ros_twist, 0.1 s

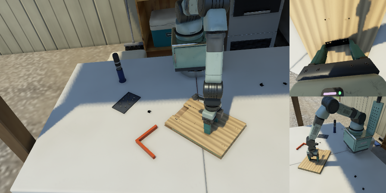R 495 45 795, 0 0 -100, -87 50 0, 71. Camera 1205 -51 1654, -72 -19 -67, -10 98 -16

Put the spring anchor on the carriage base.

twist: {linear: {x: -0.005, y: -0.001, z: 0.030}, angular: {x: 0.00, y: 0.00, z: 0.00}}
gripper: {position: 0.068}
